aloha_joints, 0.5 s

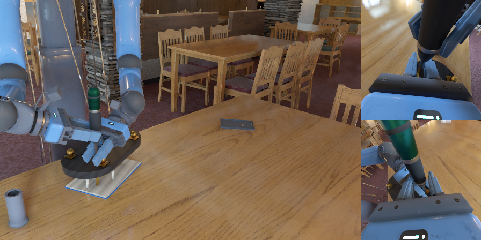R joints 15 17 81 69 -104 104, 533 -124 212, 5 92 -39, 98 -13 -17, 37. L joints -26 8 82 50 -44 126, 534 -132 135, 42 -79 -44, -86 -50 8, 22. Torso joints 724. Base. Camera 1291 -403 573, -74 55 -38, 58 81 3
[-0.448, 0.132, 1.430, 0.868, -0.760, 2.198, 0.24, 0.253, 0.291, 1.415, 1.197, -1.808, 1.811, 0.39, 0.724, 0.000, 0.000, 0.000]

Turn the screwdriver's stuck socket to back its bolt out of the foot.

[-0.397, 0.184, 1.349, 1.013, -0.895, 2.006, 0.27, 0.227, 0.238, 1.535, 1.136, -1.777, 1.799, 0.66, 0.724, 0.000, 0.000, 0.000]
